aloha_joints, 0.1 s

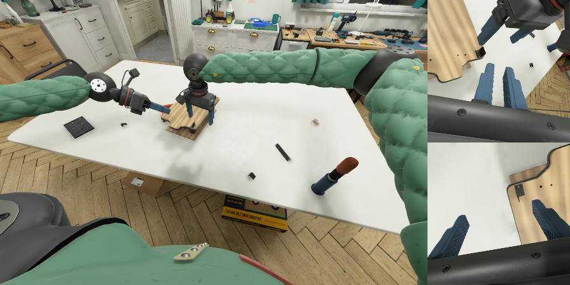R joints 93 10 -95 105 -88 85 -71, 614 201 141, -1 0 -100, 26 97 0, 91. L joints 65 92 -72 136 119 -34 -11, 553 315 207, 36 -76 -54, -67 -61 41, 15. Torso joints 581. Camera 135 26 576, 63 15 -76, 24 -97 0
[1.134, 1.613, -1.251, 2.367, 2.073, -0.589, -0.185, 0.13, 1.623, 0.181, -1.654, 1.831, -1.541, 1.482, -1.239, 0.83, 0.581]

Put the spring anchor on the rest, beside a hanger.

[1.146, 1.559, -1.213, 2.392, 1.956, -0.615, 0.279, 0.13, 1.620, 0.271, -1.663, 1.900, -1.551, 1.478, -1.157, 1.00, 0.580]
